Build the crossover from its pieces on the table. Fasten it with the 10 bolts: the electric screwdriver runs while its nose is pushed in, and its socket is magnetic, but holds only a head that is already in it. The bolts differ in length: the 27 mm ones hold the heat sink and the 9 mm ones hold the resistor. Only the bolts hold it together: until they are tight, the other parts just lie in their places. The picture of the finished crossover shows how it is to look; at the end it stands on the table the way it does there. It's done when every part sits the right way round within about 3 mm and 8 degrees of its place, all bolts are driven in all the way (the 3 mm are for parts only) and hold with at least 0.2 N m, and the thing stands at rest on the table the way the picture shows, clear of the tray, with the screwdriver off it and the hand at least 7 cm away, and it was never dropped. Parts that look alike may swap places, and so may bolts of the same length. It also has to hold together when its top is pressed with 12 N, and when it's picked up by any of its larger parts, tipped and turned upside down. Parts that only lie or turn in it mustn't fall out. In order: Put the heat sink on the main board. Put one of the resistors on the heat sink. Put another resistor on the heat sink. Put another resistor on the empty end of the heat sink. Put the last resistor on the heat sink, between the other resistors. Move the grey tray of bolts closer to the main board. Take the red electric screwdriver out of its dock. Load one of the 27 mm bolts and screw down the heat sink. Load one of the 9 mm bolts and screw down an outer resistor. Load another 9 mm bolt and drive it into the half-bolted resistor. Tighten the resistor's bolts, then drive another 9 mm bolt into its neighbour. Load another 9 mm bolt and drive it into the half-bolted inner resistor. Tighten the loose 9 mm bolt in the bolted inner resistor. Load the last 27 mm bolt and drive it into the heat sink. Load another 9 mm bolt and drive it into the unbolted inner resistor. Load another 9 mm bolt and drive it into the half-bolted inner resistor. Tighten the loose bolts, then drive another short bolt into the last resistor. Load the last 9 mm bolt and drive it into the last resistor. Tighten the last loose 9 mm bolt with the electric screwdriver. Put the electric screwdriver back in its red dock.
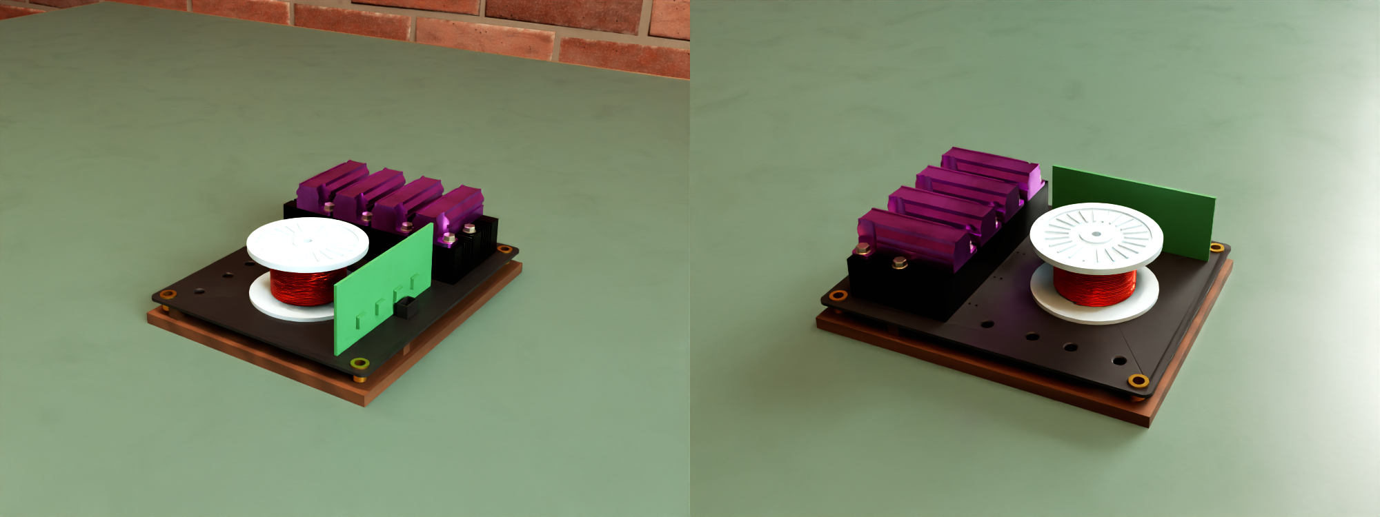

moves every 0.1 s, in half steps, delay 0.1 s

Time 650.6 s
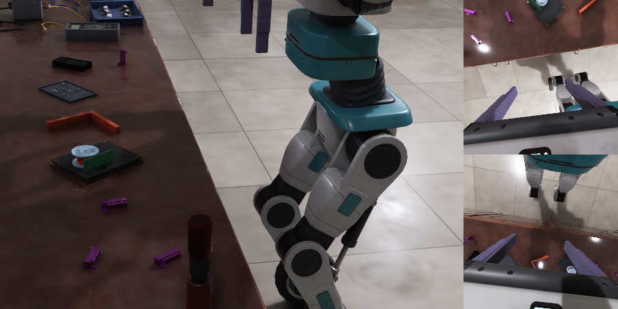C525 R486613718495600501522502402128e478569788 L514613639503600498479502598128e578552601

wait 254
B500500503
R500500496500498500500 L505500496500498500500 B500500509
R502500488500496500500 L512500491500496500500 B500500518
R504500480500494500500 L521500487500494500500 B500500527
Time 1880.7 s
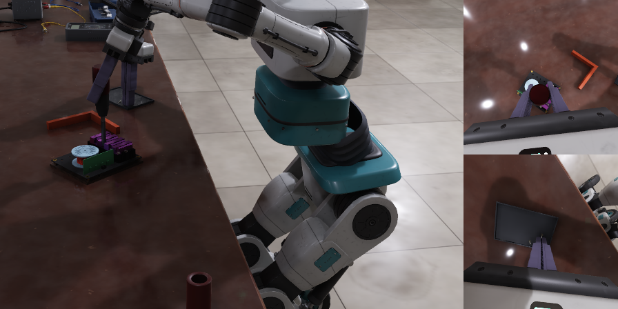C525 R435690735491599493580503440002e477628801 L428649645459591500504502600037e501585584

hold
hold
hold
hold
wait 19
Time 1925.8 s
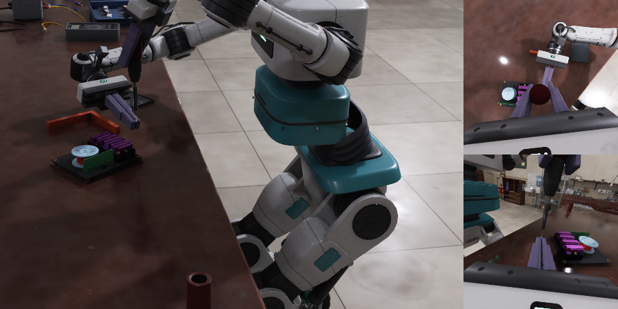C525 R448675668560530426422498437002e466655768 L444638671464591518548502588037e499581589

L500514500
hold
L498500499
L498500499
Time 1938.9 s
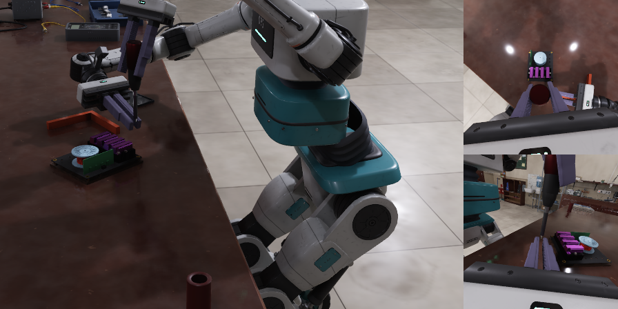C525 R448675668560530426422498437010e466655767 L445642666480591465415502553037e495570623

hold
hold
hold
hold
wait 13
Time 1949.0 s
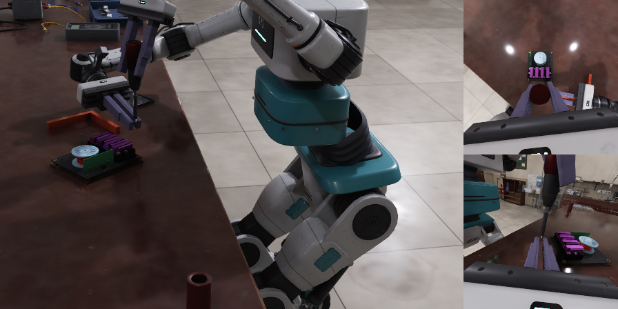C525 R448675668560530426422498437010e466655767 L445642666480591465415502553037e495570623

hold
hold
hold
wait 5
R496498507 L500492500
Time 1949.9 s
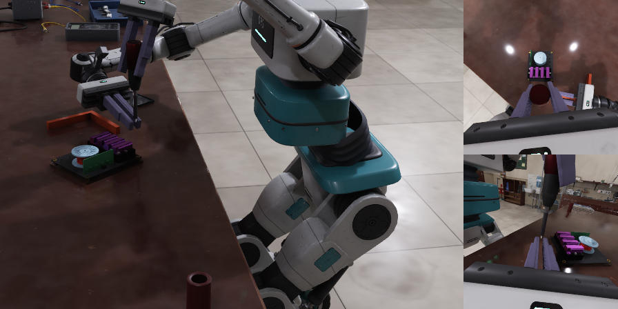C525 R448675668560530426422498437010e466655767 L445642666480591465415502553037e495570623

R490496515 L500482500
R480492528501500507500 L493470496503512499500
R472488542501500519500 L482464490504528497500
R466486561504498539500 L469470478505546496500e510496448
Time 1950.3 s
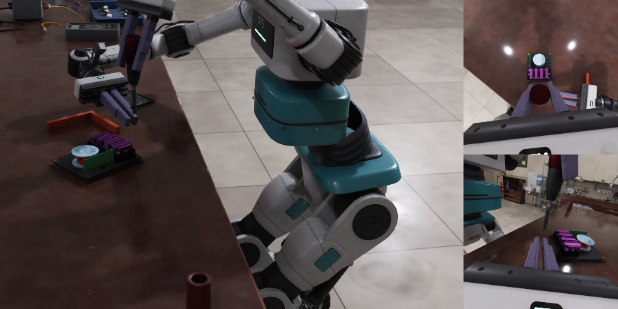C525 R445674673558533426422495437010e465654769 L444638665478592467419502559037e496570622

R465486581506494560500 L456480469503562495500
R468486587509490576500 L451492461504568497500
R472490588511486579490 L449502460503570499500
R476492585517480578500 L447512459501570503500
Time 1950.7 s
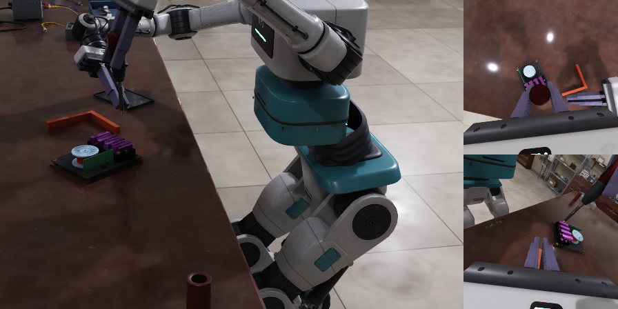C525 R437672693536564432440460431010e469642787 L433635656467593485461501592037e497574602

R477494583522476576500 L445522463499568506500
R477494583526470574500 L458536472498554508500e505538446
R476496585530466569500 L476544485497536505500
R479500584535466565500 L489538494498518504500
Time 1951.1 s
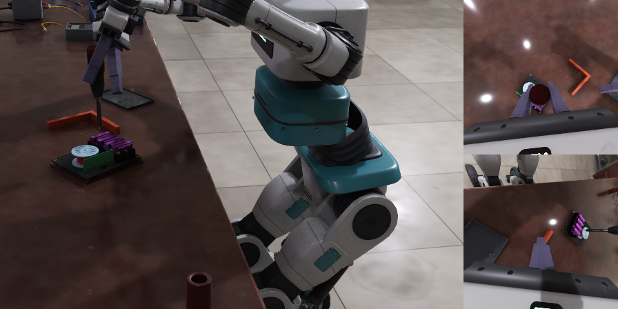C525 R432673712504587451485452413000e476634798 L424643649460592499501501600037e498583590

R481502581540464561500 L498526499
R483508577544462556500 L502512501
R485516574547462551500
R490530556541470538500
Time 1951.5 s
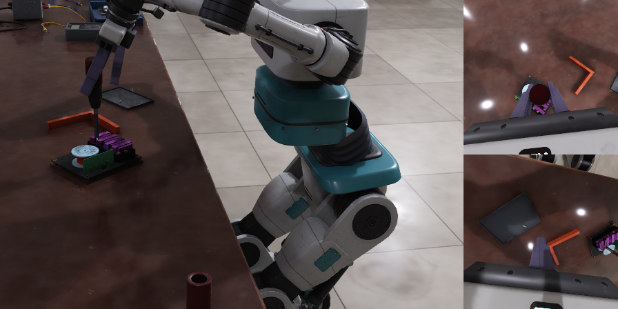C525 R428675729476594475522480405000e481630804 L424646649459591500503502600037e498585589

R492542535529478525500 L500498500500502500500
R496540516516488513500
R502528505 L501498498500500500500
R502514501
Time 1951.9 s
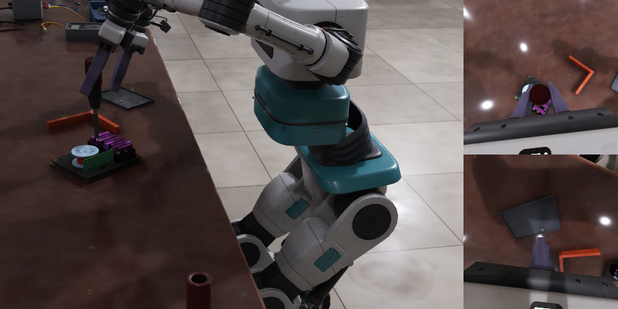C525 R426683736463592488537503407000e484630807 L423647649459591500504502600037e498585588

hold
hold
hold
hold
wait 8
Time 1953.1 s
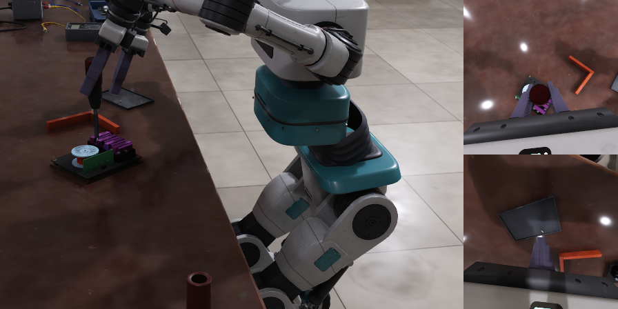C525 R426684736463592488537502407000e484630807 L424646649459591500504502600037e498585588

hold
hold
hold
hold
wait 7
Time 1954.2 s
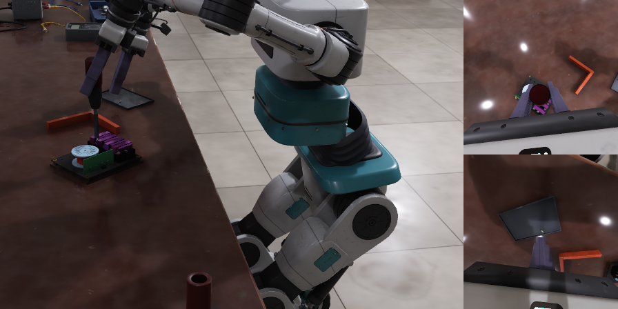C525 R426684736463592488537502407000e484630807 L424646649459591500504502600037e498585588

hold
hold
hold
hold
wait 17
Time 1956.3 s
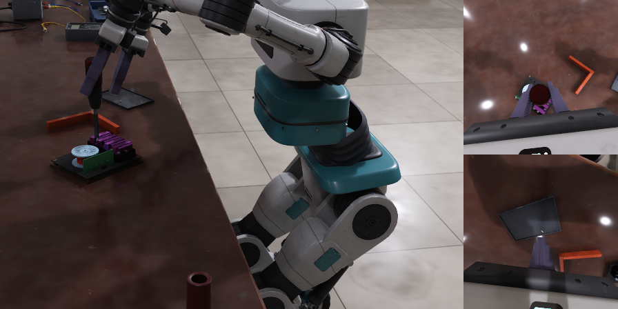C525 R426684736463592488537502407000e484630807 L424646649459591500504502600037e498585588

hold
hold
hold
hold
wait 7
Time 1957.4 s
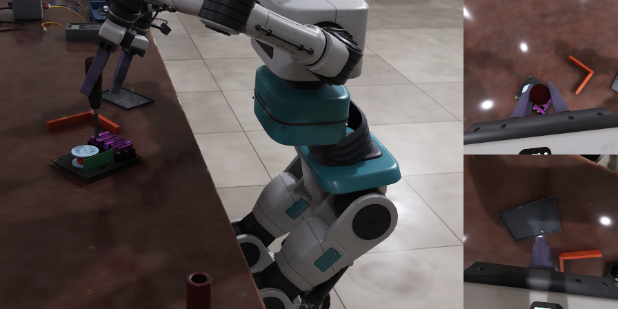C525 R426684736463592488537502407000e484630807 L424646649459591500504502600037e498585588

hold
hold
hold
hold
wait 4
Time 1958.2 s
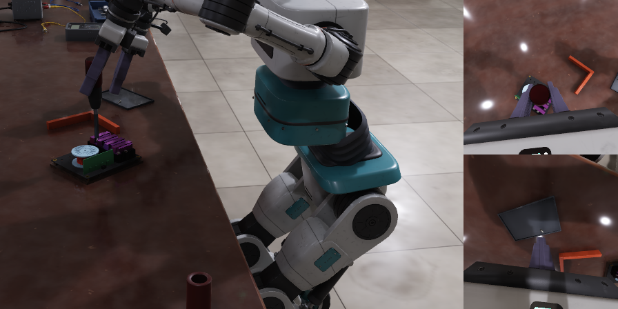C525 R426684736463592488537502407000e484630807 L424646649459591500504502600037e498585588

hold
hold
hold
hold
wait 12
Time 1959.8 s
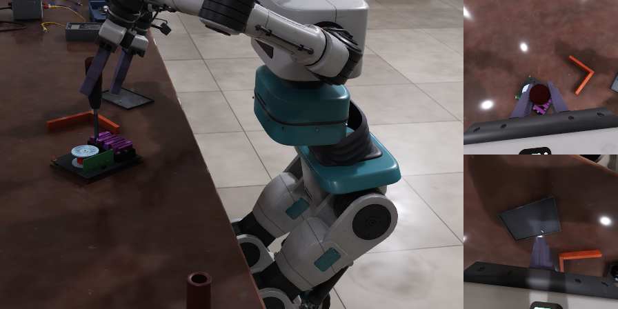C525 R426684736463592488537502407000e484630807 L424646649459591500504502600037e498585588

hold
hold
hold
hold
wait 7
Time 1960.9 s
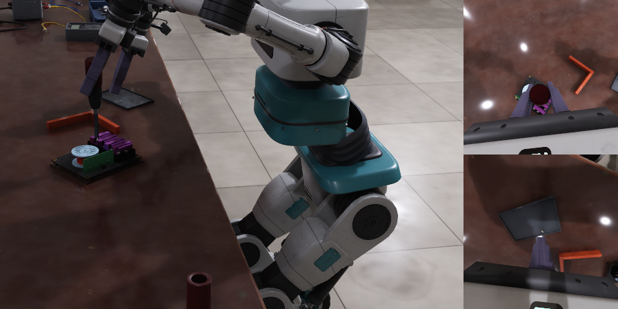C525 R426684736463592488537502407000e484630807 L424646649459591500504502600037e498585588

R500502500
R500506500 L500500500
R499512502 L500502500
R499518502 L502504501
R500520500 L502504501
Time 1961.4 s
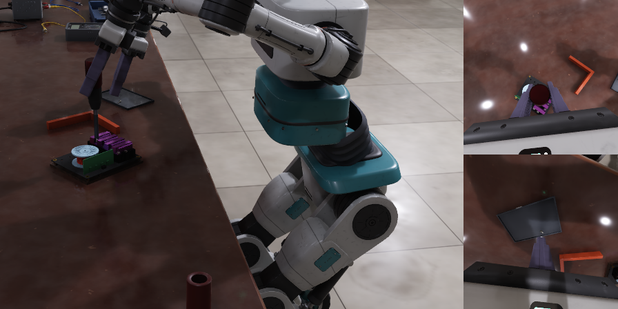C525 R426686736463592488537502407000e485631807 L424647649459591500504502600037e498585588

R500518500502500501500 L500502500
R502512501 L500502500
R502506501 L497500501
R504502502
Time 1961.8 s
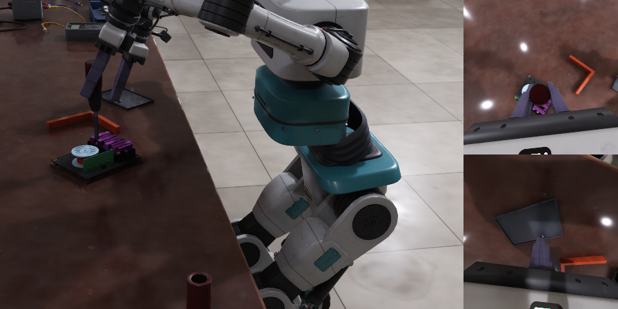C525 R426689736463592489537503407000e485632807 L424648649459591500504502600037e498585588

R508500502 L501498498
R514500503 L505498498
R518500505 L504498500
R517500507 L503498504
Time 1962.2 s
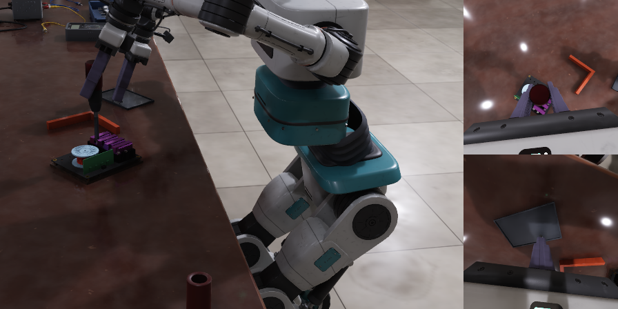C525 R428689737463592488537503407000e486632808 L424648649459591500504502600037e498585588

R515500506 L498500504
R511500504
L499500497
R502494501501498498514 L500498496
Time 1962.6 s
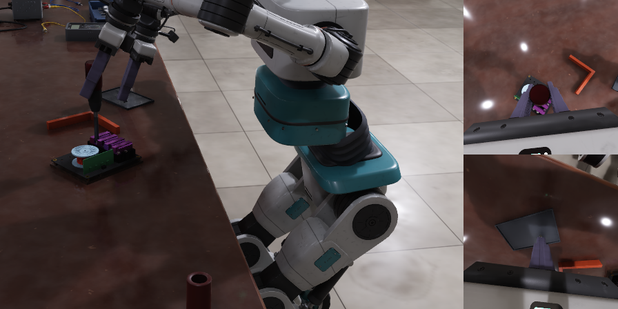C525 R431689738463592488537503407000e489631810 L423648649459591500504502600037e497585589

R498486499502494496509 L504498497
R497484496504486493500 L506498501
R501486498510472485500 L503498504
R504490497513458480500e464494474 L498498504
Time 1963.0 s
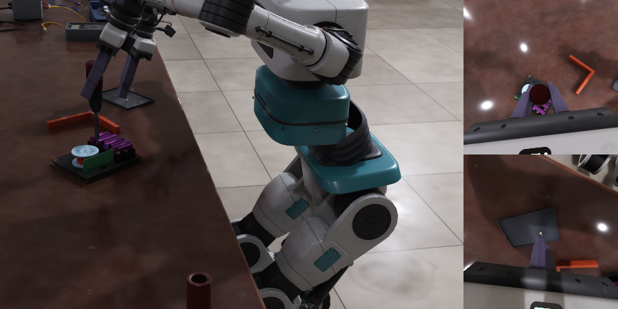C525 R431687738468594488545504411008e487630809 L424648649458591500504502600037e498585588

R505494496515452476500 L496498500
R505496498516456479500 L497498496
R503496499513468484500 L503500495
R502498501508482490500 L505500498
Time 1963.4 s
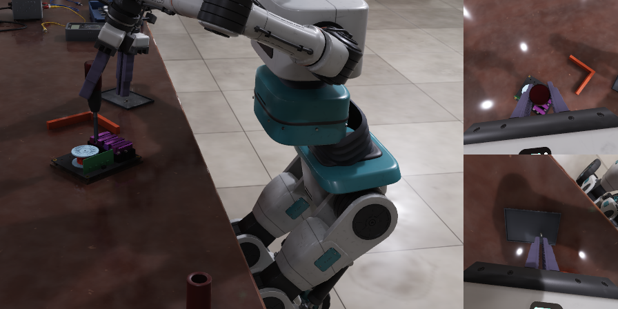C525 R431685738487599492572504431008e479630802 L423648649459591500504501600037e497586588

R502500501 L504498505
L503498506
L501500503
L498502499
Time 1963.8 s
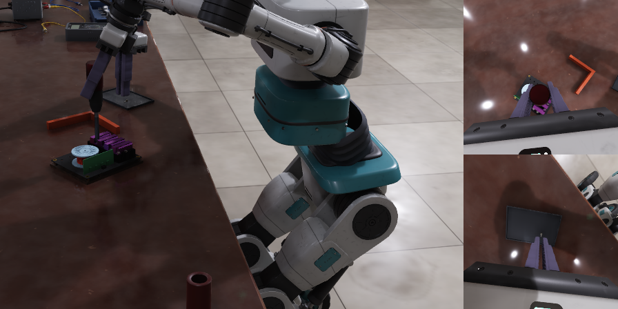C525 R432685738491599493576503435008e476630800 L424649649459591499504502600037e497585588

L498502499501500498500
hold
hold
hold
hold
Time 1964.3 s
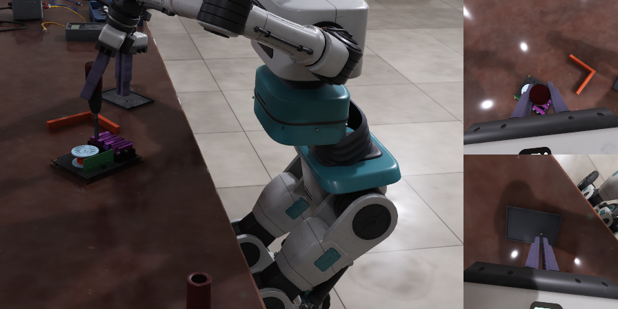C525 R432685738490599493575503434008e476630800 L424649649459591500504502600037e497586588

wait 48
R500502500
R501504498
R501508498500504500500
R501514498500506500500
R499518497500506500500
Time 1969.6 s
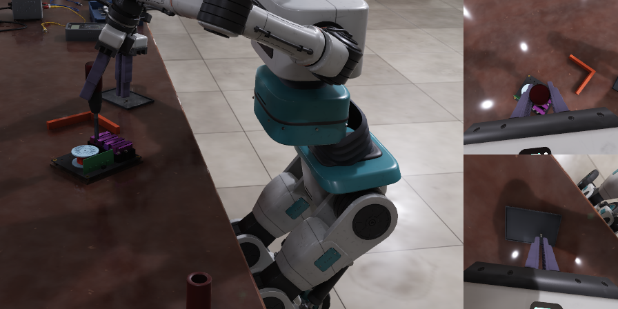C525 R432686738490599494574503433008e476630800 L424649649459591500504502600037e497586588

R499518497500506500500
R500516500
R499512502
R499508502
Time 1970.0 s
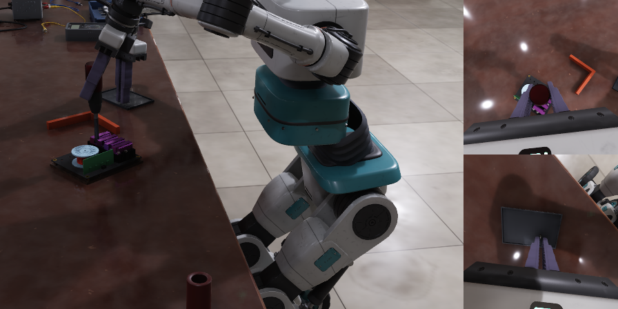C525 R432690737490599494572503431008e476632800 L423649649459591500504502600037e497586588

R500506500
hold
R502502501500500500492
hold
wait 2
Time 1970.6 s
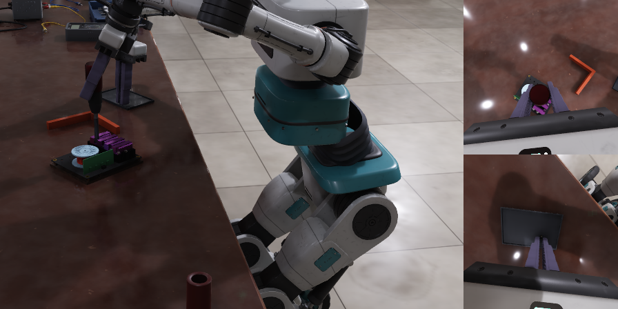C525 R431690738490599494572503431008e477632800 L424649649459591500504502600037e497586588

hold
R500502500500500500500
hold
hold
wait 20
